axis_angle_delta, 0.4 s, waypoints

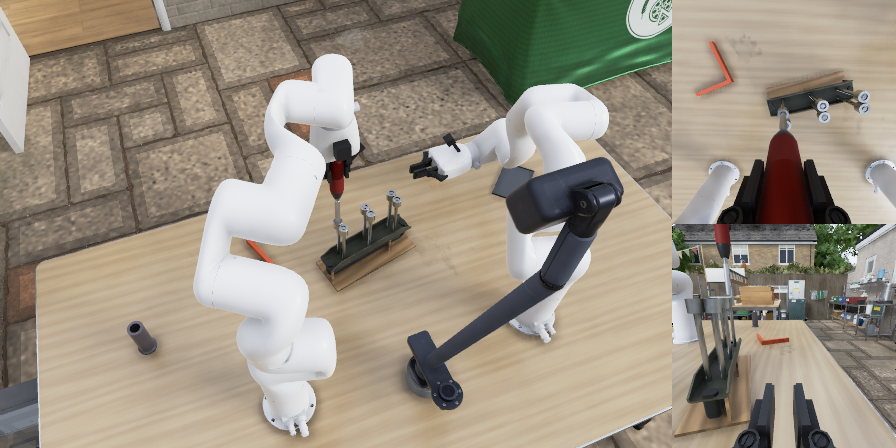R 530 -227 124, 1 100 0, 100 -1 0, 16. L 382 81 396, 0 -1 -100, 0 -100 1, 33. Camera -383 346 1256, 57 -19 -80, -35 -94 -2

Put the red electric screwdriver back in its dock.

right position: 0.0 0.0 0.0; rotation: -0.13 0.99 -0.04 0.1
left position: 3.6 15.5 -0.4; rotation: 0.18 0.91 0.38 0.2; gripper: 0.0
